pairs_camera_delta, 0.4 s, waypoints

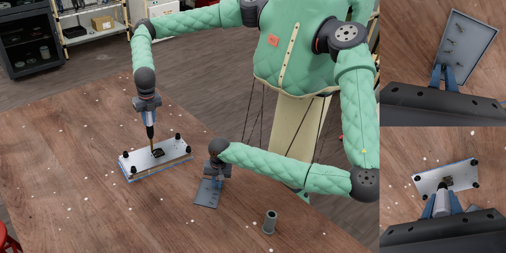R -174 -26 1384, 0 78 62, 89 -28 35, 29. L 114 246 1371, 0 78 62, -99 -11 14, 12. Base. Camera 1061, 0 -78 -62

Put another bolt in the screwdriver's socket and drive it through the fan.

R: position x=+0 y=+2 z=+2 rotation rx=+0.0 ry=-0.1 rz=+0.2 grip=-10 | L: position x=+0 y=+3 z=+2 rotation rx=-0.5 ry=-0.3 rz=-0.4 | base forward=+0 left=+0 turn_left=+0.0
